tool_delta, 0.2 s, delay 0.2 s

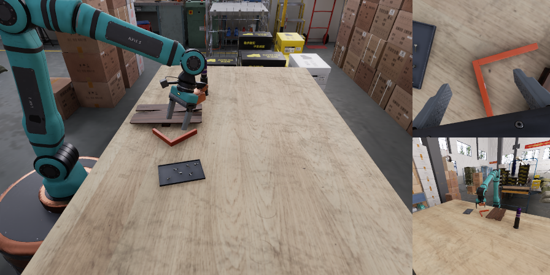R -117 482 786, -30 92 -24, -63 -1 77, 92. Base. Camera 572, -1 58 82, 100 1 0

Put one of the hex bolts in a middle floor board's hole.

R543400539524528460500 B500500500
